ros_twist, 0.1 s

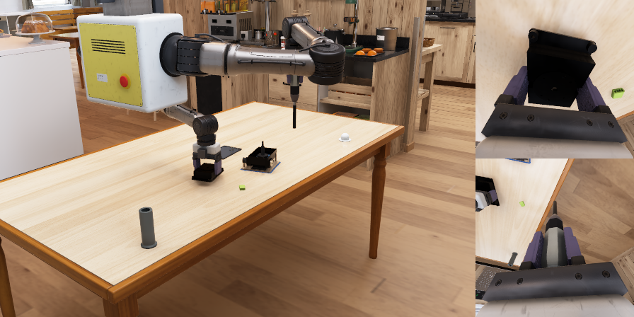R 431 -332 395, 0 0 -100, 57 -82 0, 30. L 280 -40 46, 0 0 -100, 27 -96 0, 75. Base. Camera -1042 -1236 733, 74 58 -34, 61 -79 -3

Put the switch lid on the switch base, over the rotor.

right_twist: {linear: {x: 0.000, y: 0.000, z: 0.000}, angular: {x: 0.00, y: 0.00, z: 0.00}}
right_gripper: {position: 0.000}
left_twist: {linear: {x: 0.144, y: 0.004, z: 0.102}, angular: {x: 0.00, y: 0.00, z: 0.00}}
left_gripper: {position: 0.065}
cmd_vel: {linear: {x: 0.000, y: 0.000}, angular: {z: 0.00}}
